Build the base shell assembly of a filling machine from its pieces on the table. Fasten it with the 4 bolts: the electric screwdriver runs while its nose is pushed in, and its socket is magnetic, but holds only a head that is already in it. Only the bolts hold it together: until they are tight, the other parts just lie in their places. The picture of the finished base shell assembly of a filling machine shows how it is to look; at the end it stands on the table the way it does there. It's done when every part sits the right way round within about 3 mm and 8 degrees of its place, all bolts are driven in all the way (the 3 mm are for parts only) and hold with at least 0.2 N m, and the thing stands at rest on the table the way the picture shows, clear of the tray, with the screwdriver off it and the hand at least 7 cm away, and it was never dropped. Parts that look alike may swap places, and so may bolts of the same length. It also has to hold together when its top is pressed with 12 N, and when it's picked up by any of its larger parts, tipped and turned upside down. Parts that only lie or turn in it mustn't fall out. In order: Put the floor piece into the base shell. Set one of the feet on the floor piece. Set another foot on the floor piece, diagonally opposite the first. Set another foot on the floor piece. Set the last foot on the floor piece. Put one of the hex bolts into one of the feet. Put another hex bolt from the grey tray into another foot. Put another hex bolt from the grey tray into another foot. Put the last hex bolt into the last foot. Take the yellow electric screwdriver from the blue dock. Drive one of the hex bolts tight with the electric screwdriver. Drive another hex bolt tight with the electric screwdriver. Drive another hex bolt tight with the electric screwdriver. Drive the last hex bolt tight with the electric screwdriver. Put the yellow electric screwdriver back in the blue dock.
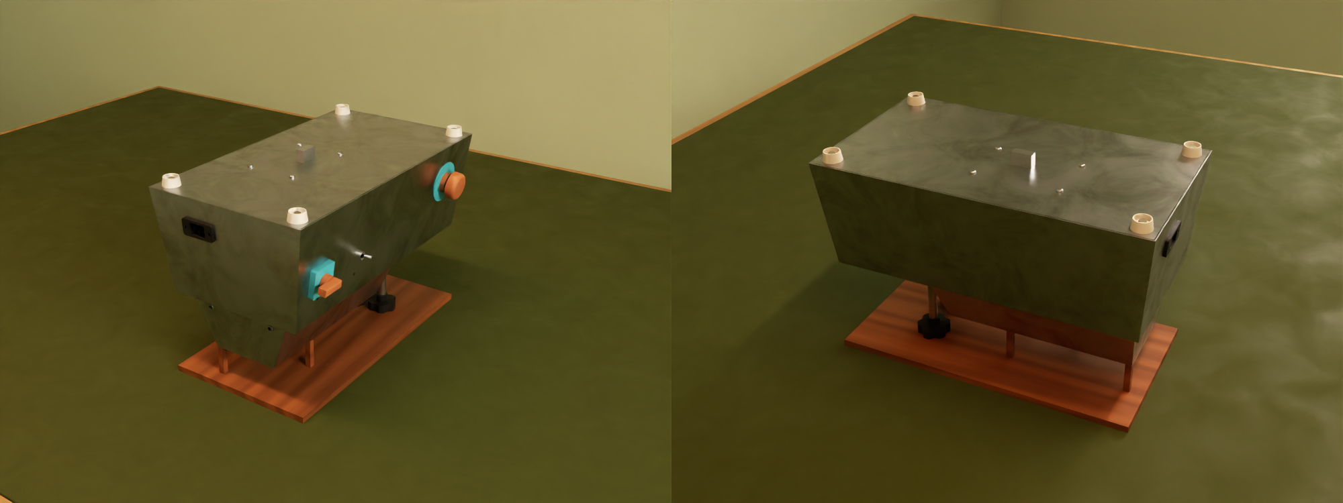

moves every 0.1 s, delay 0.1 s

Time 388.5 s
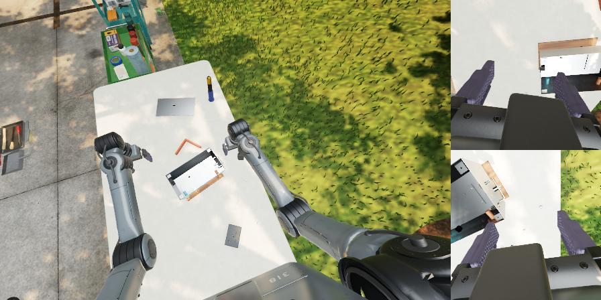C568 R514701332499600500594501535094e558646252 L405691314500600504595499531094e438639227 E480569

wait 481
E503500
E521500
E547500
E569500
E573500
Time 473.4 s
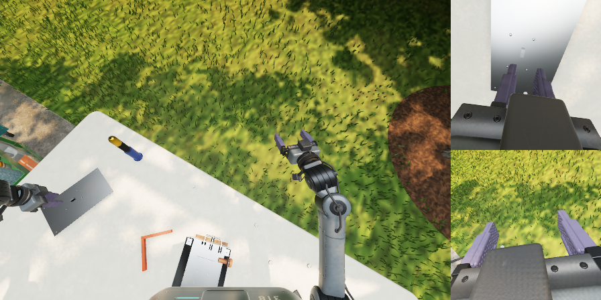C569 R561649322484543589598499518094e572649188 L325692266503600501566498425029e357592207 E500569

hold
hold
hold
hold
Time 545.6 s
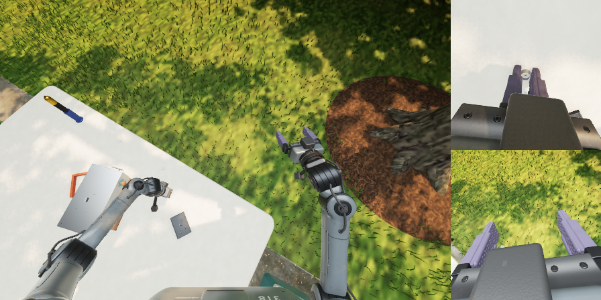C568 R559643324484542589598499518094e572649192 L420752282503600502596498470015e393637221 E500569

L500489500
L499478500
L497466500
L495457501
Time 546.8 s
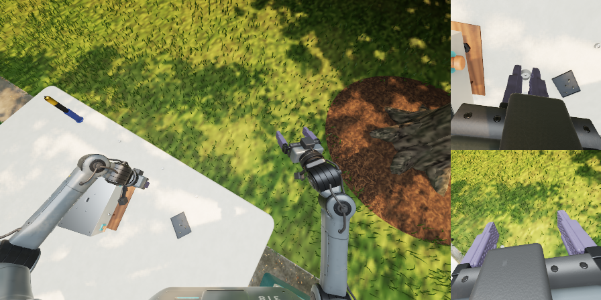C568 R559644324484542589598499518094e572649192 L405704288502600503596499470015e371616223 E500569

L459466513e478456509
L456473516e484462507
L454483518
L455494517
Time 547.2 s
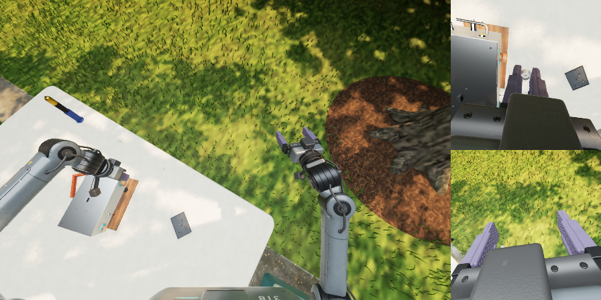C568 R559644324484542589598499518094e572649192 L387691294502600502596498471015e361598227 E500569

L464511513
L476523509
L489525505
L498521502
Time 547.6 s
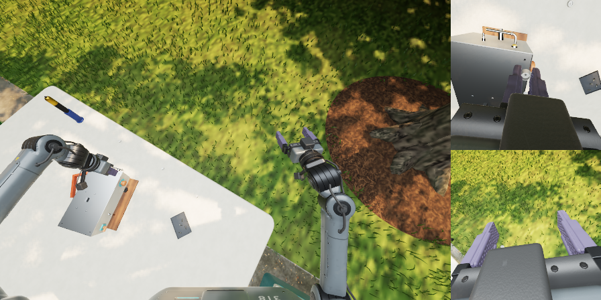C568 R559644324484542589598499518094e572649191 L373695299503600502596498471015e362598230 E500569

L500512500
hold
hold
hold
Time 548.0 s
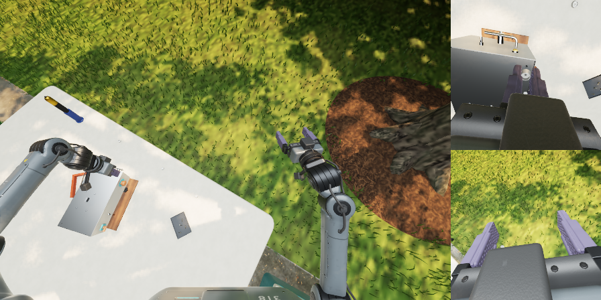C568 R560644324484542589598499518094e572649191 L373701299502600502596498471015e363600231 E500569

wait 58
L501503501
L501508502
L501510502
L501509501
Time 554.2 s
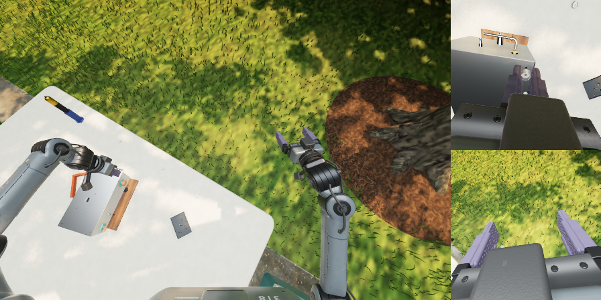C568 R559644324484542589598499518094e572649191 L373703300503600502596498471015e364601231 E500569

L501507500
L500507500
L500505500
hold
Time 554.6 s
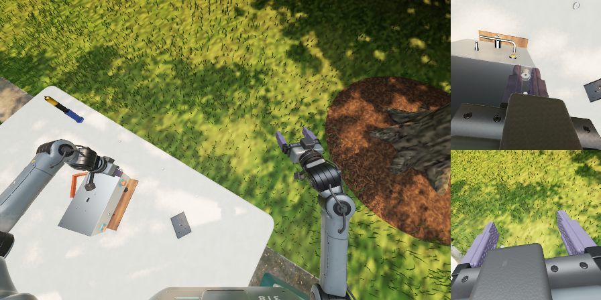C568 R559644324484542589598499518094e572649191 L373706300503600502596498471015e365603232 E500569

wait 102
L500503499500500500514
L500503499500500500510
hold
hold
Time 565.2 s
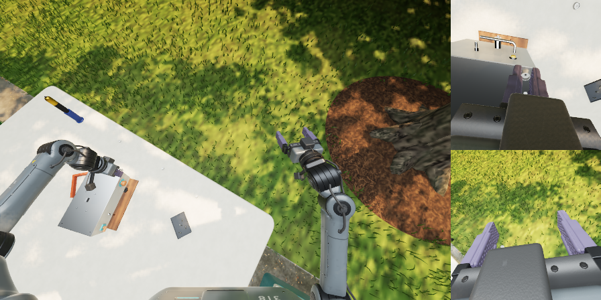C568 R559644324484542589598499518094e572649191 L373706300503600502596498471018e365603232 E500569

L496501501
L497493500
L501482499
L508473498
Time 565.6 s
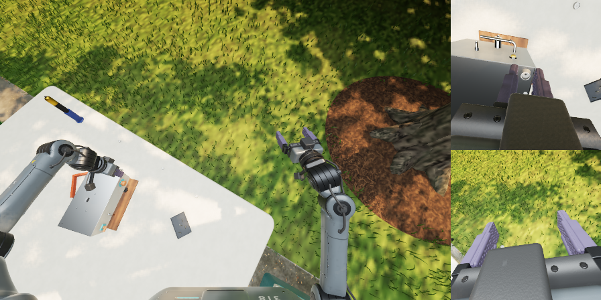C568 R560644324484542589598499518094e572649191 L373705300503600502596498471025e365602232 E500569

L518471496
L533480492
L546493488e498497500
L551504487
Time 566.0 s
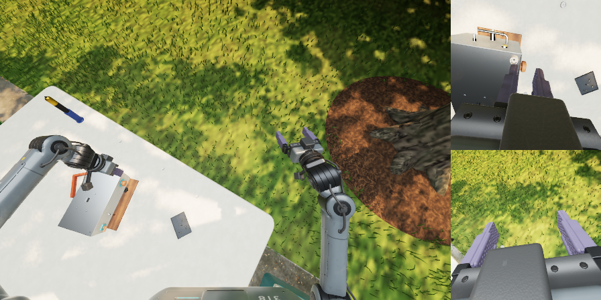C568 R559644324484542589598499518094e572649192 L381694298502600502596499471025e362598229 E500569

L550510488500500500505
L550515488e511516508
L550518488e512515511
L548521489e514516513
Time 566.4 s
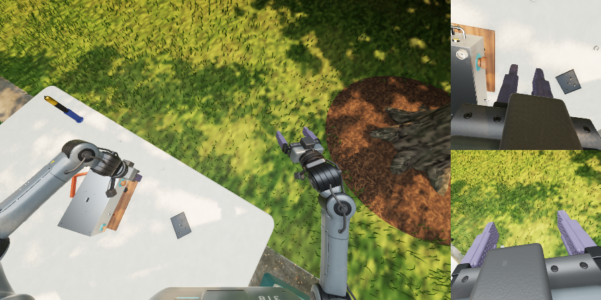C568 R560644324484542589598499518094e572649192 L403697292502600502596499471025e365602232 E500569

L547524489
L546526489
L546528488
L544529488
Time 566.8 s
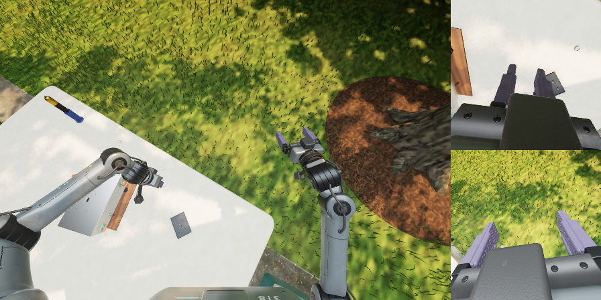C568 R559644324484542589598499518094e572649192 L424708287502600502596499471030e373612237 E500569

L544530489
L544531491
L542533491
L537536490
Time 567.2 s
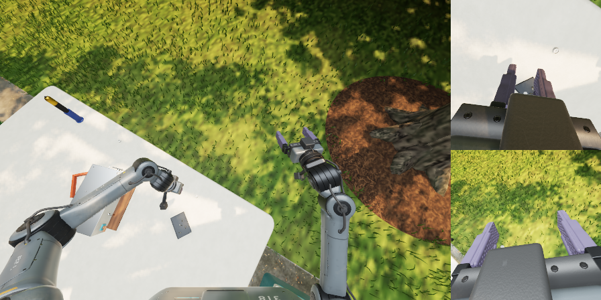C568 R560644324484542589598499518094e572649192 L444721283502600502596499471030e385624240 E500569

L533539489
L525541492
L517539496
L508531499
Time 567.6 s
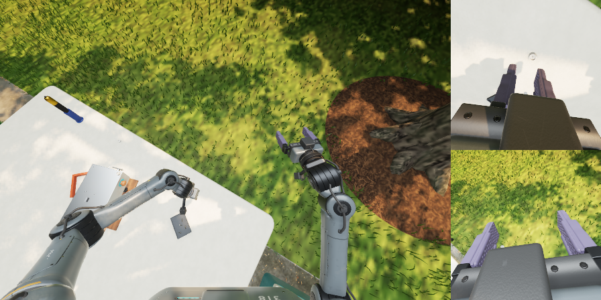C568 R560644324484542589598499518094e572649192 L458738279502600502596499470030e398633240 E500569

L502522499
L499511499
hold
hold
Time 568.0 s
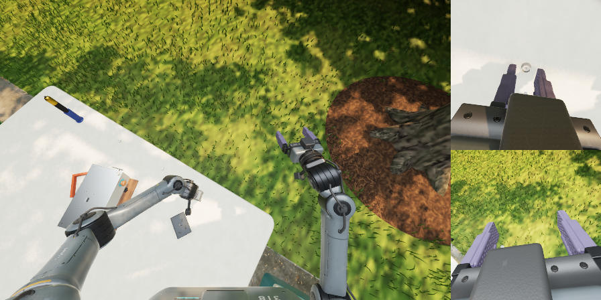C568 R559644324484542589598499518094e572649192 L460748278502600502596499470030e403636240 E500569

hold
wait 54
L500501500
L500504501
L501507502
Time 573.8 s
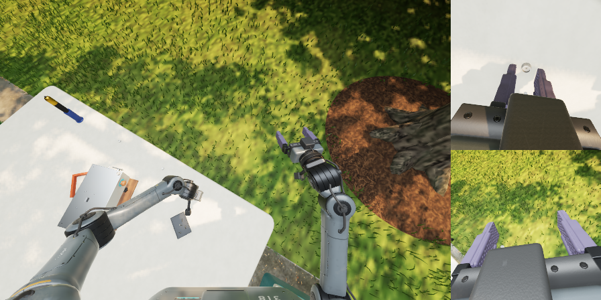C568 R559644324484542589598499518094e572649192 L460749278502600502596499470030e403636240 E500569

L501509502
L500508501
L500505500
hold
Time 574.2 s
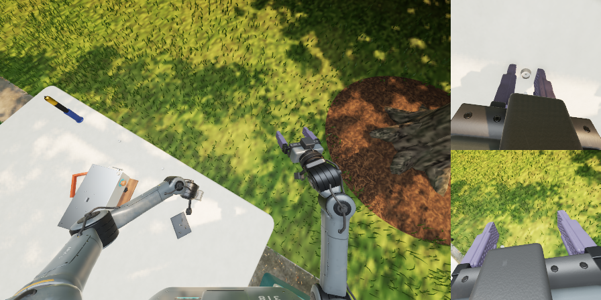C568 R559644324484542589598499518094e572649192 L460752279502600502596499471030e405637240 E500569

hold
L500500499500500499479
hold
hold
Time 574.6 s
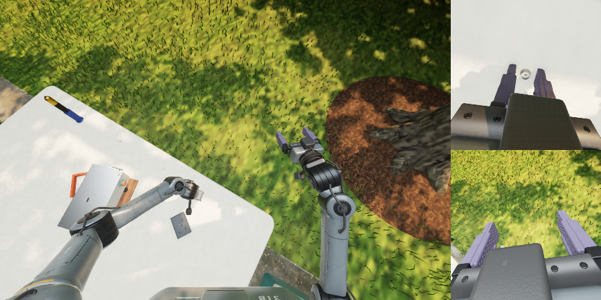C568 R559644324484542589598499518094e572649192 L460753279503600502596498471030e405637240 E500569

hold
hold
hold
hold
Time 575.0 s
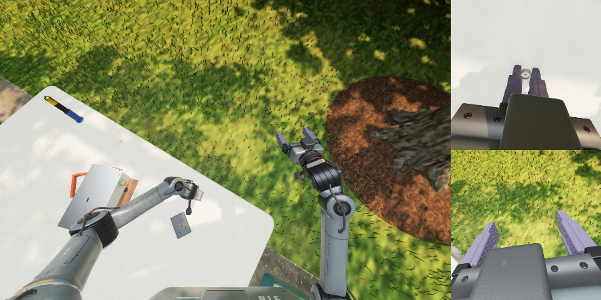C568 R559644324484542589598499518094e572649192 L460753279503600502596498471015e405637240 E500569

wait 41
L500499500
L500492500
L499483500
L491473498
L482465496
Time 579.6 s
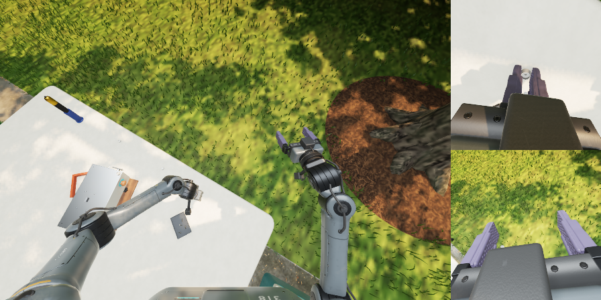C568 R560644324484542589598499518094e572649192 L460747278503600502596498470015e403636240 E500569

L471463494e466483494
L464466492
L459468490
L457470488
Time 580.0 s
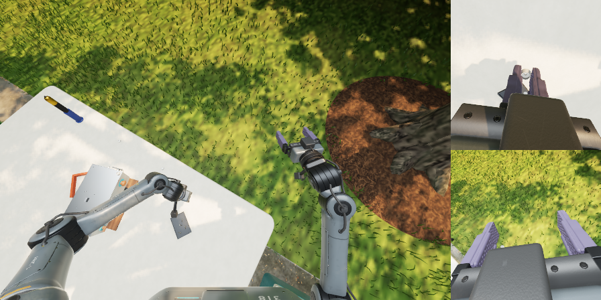C568 R559644324484542589598499518094e572649192 L447731275503600503596498470015e388629236 E500569

L455472488
L454474488
L454476489
L455477490
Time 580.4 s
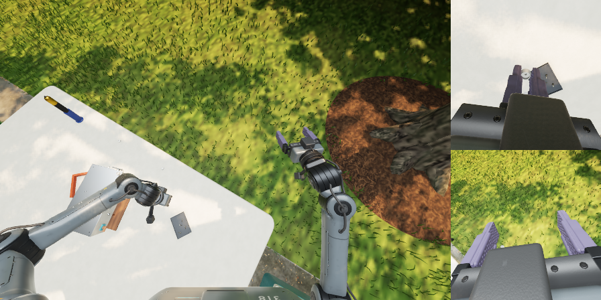C568 R559644324484542589598499518094e572649192 L430720271503600503596498471015e372616228 E500569

L454478490
L452479489
L452480489
L454481490
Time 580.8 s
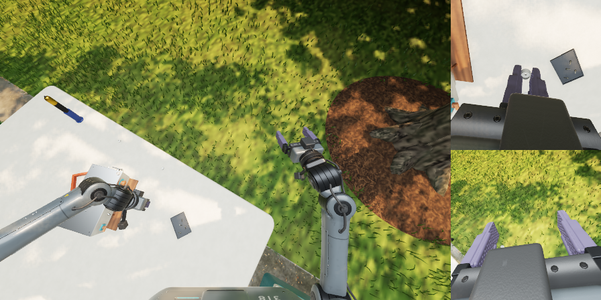C568 R559644324484542589598499519094e572649192 L407709265503600502596498471015e360599220 E500569

L454481489
L452481487
L451482488
L451484488
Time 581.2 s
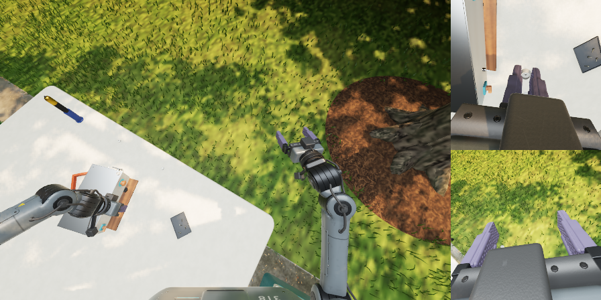C568 R559644324484542589598499518094e572649192 L386701260503600502596498471015e354579214 E500569

L452485488
L452486488
L451487488
L451488487
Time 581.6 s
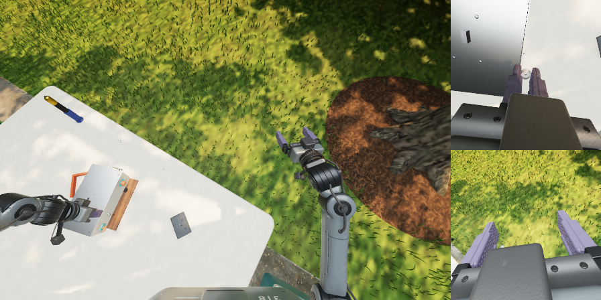C568 R559644324484542589598499518094e572649192 L365695255503600502596498471015e352563210 E500569

L450490486
L449494487
L448498487
L448501487
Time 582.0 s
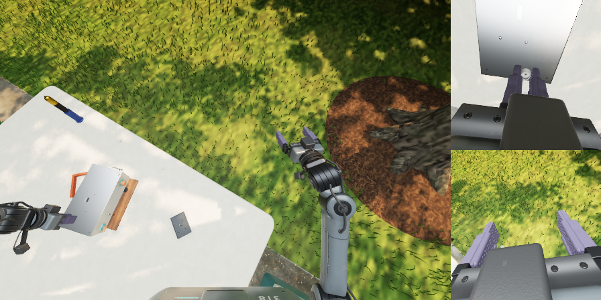C568 R559644324484542589598499518094e572649192 L342691249503600502596497471015e353555208 E500569

L455509488
L464517491
L479521494
L492519498
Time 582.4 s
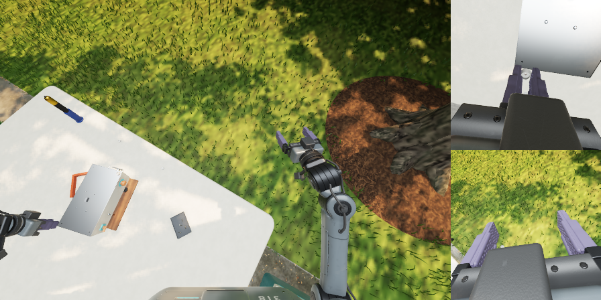C568 R560644324484542589598499518094e572649192 L324696245504600502596497471015e352560209 E500569

L498512500
hold
hold
hold
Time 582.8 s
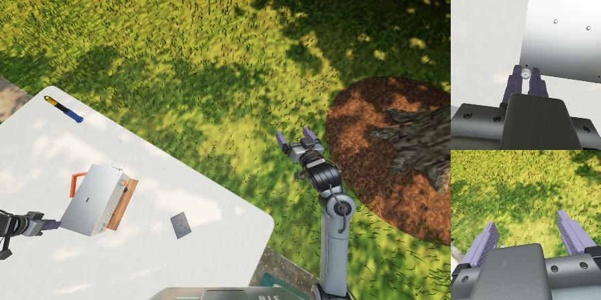C568 R560644324484542589598499518094e572649192 L323700244503600502596498471015e352566210 E500569

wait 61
L500501500
L501505501
L502509502
L502510502
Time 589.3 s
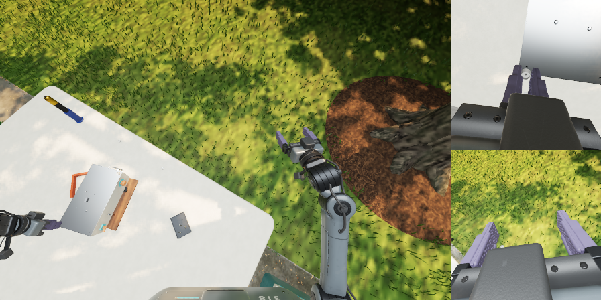C568 R559644324484542589598499518094e572649192 L323701245503600502596498471015e352567210 E500569

L501509501
L500507501
L500507501
L500504500
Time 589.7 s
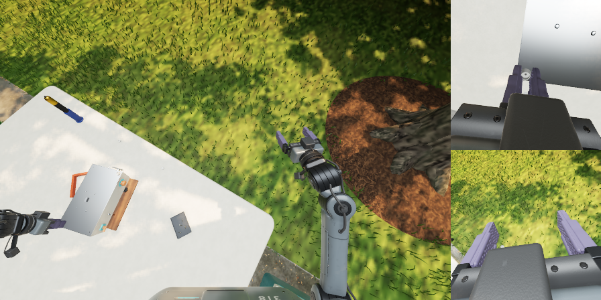C568 R559644324484542589598499518094e572649192 L324705245503600502596498471015e352571210 E500569

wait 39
L500503500500500500515
L500503500500500500510
hold
hold
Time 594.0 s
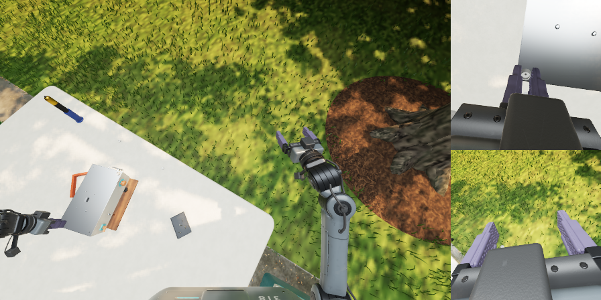C568 R559644324484542589598499518094e572649192 L324705245504600502596497471015e352571210 E500569

hold
hold
hold
L501494500
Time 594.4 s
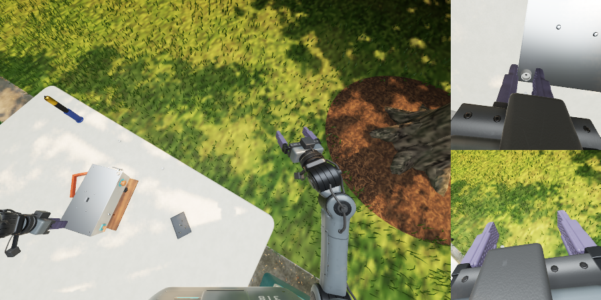C568 R559644324484542589598499518094e572649192 L323706245503600502596497471026e352572210 E500569

L501485500
L506474501
L516467502
L530470504e502466493
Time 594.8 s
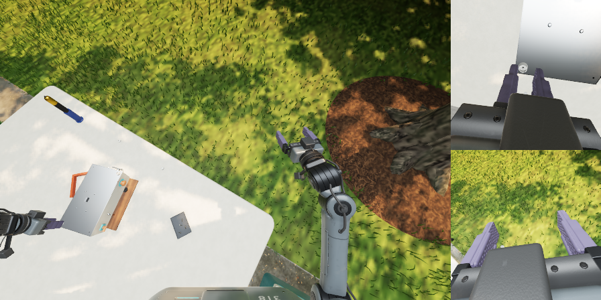C568 R559644324484542589598499518094e572649192 L326697246503600502596498471025e352565210 E500569

L543480506
L551490505
L553497504500500500505
L553503505
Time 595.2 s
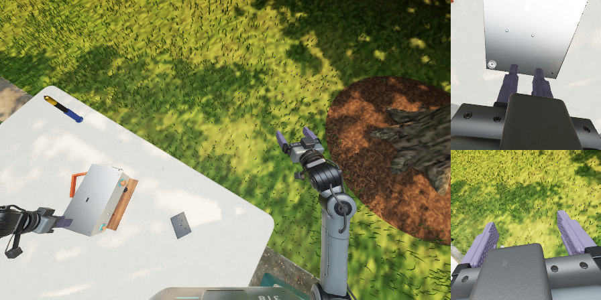C568 R559643324484542589598499518094e572649192 L345689248503600502596498471025e353553207 E500569

L553507506
L553510506
L552511507
L551512508
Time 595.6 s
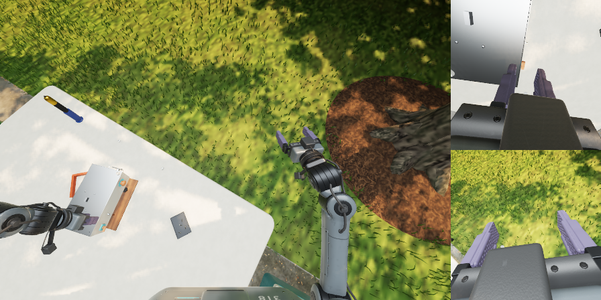C568 R559643324484542589598499518094e572649192 L368693250502600502596498471030e353556208 E500569

L552513508
L552515507
L551516506
L550518506
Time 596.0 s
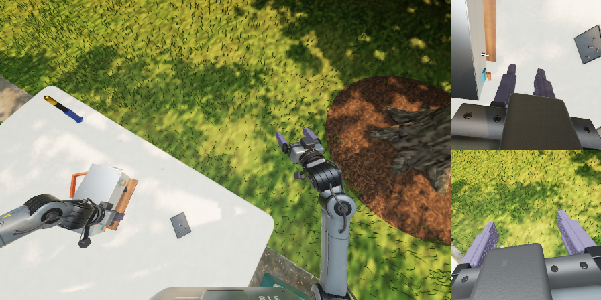C568 R559643324484542589598499518094e572649192 L388698253503600502596498471030e352570211 E500569

L549519506
L548520506
L548521506
L548523505
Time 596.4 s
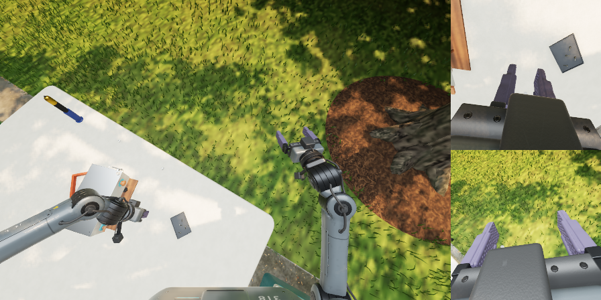C568 R559643324484542589598499518094e572649192 L412707256503600502596498471030e357591216 E500569

L548524505e526545517
L547525506
L546526506
L545528504
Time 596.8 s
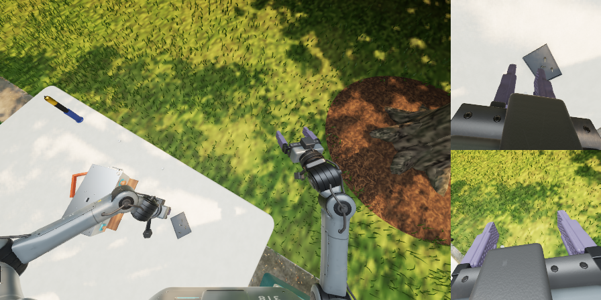C568 R559644324484542589598499518094e572649192 L433718259503600502596498471030e368612223 E500569

L545530504
L545532505
L544532505
L541530504e537523512
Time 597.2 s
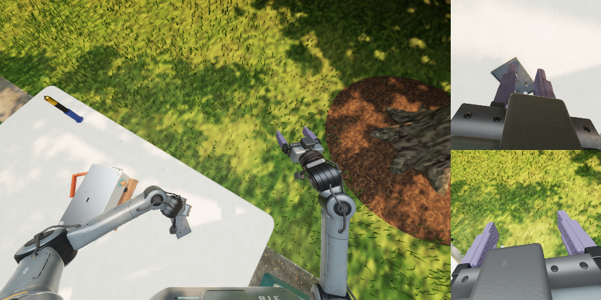C568 R560644324484542589598499518094e572649192 L453732261503600502596498471030e384628228 E500569

L537528504
L530523504
L520517502
L510509501
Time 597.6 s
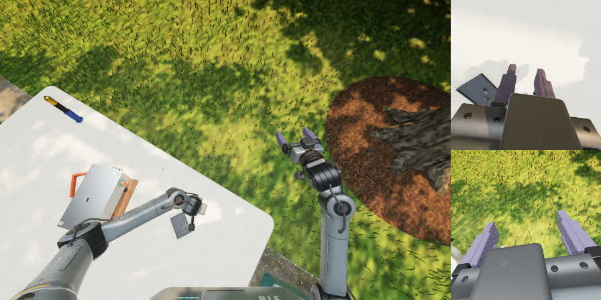C568 R560644324484542589598499518094e572649192 L468744262503600502596498471030e399637232 E500569

hold
L500500500
hold
hold
B501502500
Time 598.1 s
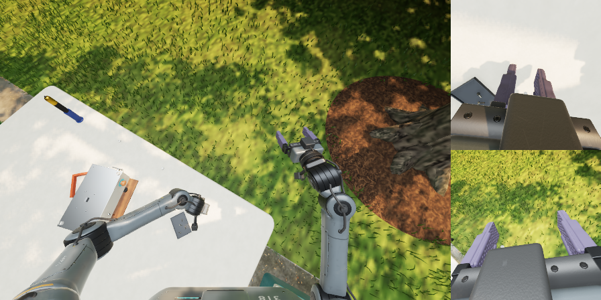C568 R560644324484542589598499518094e572649192 L469745263503600503596498471030e402638233 E500569

B506507500
B514515500
B521523500
B528530500
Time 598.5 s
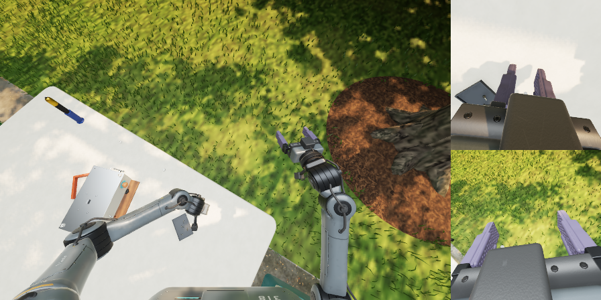C568 R566644322484542589598499518094e578649190 L476745260503600502596498470030e408638231 E500569

B534537500
B538542500
B541546500
B544548500
